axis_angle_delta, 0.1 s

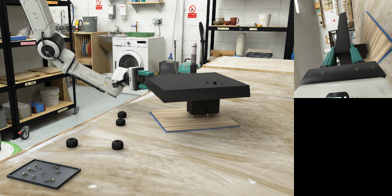R 722 244 131, 88 -46 8, 7 -3 -100, 43. Base. Camera 1252 -825 375, -44 86 -26, 89 45 0

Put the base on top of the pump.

position: -0.1 -0.1 -0.1; rotation: -0.05 -1.00 -0.01 1.4; gripper: 3.3
